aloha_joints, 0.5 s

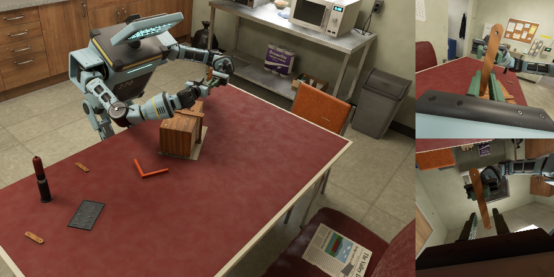R joints 106 12 -56 70 140 -60 -64, 553 105 358, -27 96 0, -96 -27 0, 35. L joints 93 60 -55 108 149 -34 -65, 544 145 319, 27 -96 0, -96 -27 0, 18. Torso joints 355. Base. Camera 1563 -1131 1174, -50 64 -59, 75 66 8
[1.619, 1.043, -0.964, 1.882, 2.598, -0.597, -1.137, 0.17, 1.842, 0.203, -0.976, 1.221, 2.441, -1.044, -1.118, 0.32, 0.355, 0.000, 0.000, 0.000]

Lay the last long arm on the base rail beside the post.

[1.619, 1.043, -0.965, 1.883, 2.597, -0.596, -1.137, 0.00, 1.845, 0.152, -0.979, 1.198, 2.420, -1.018, -1.109, 0.32, 0.355, 0.000, 0.000, 0.000]
